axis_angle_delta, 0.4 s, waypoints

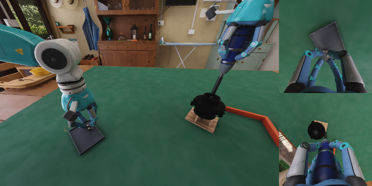R 489 -280 244, 0 0 -100, 26 -97 0, 28, tips 0 -21 122, 21 0 122, 0 21 123, -21 0 122. L 403 178 44, 0 0 -100, -91 42 0, 20, tips 0 17 123, 16 0 123, 0 -17 123, -17 0 123. Base. Head 0 32. Camera 167 0 304, 85 0 -53, 0 -100 0

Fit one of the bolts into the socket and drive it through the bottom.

right position: -0.2 0.0 0.0; rotation: 0.09 -0.99 0.10 0.1; gripper: 1.3; thumb: 0.1 2.9 -1.9; index: -4.2 0.5 -3.5; middle: 0.2 -4.4 -4.0; ring: 3.9 0.6 -3.2
left position: -0.1 0.0 0.0; gripper: 1.9; thumb: 0.0 0.0 0.0; index: 0.0 0.0 0.0; middle: 0.0 0.0 0.0; ring: 0.0 0.0 0.0
base: 0.0 0.0 0.0
head: -0.2 0.2
